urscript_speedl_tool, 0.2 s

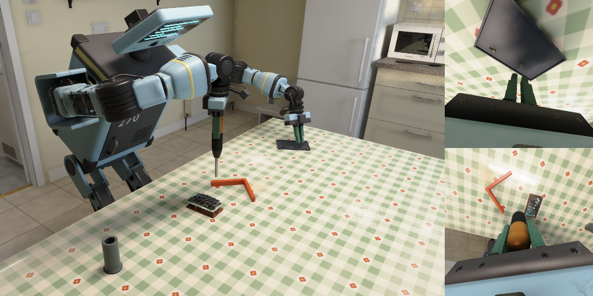R -5 421 1047, 0 100 0, -10 0 -99, 34. L 366 626 1486, 16 93 -34, 91 -1 41, 9. Base. Camera 1429, 1 41 91, 100 -3 0

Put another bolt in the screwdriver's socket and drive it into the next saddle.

speedl(in_tool([0.000, 0.000, 0.000, 0.00, 0.00, 0.00]), a=5) # right
rq_move(255) # right
speedl(in_tool([0.013, 0.001, 0.019, 0.00, 0.00, 0.00]), a=5) # left
rq_move(233) # left
set_base([0.000, 0.000, 0.00])
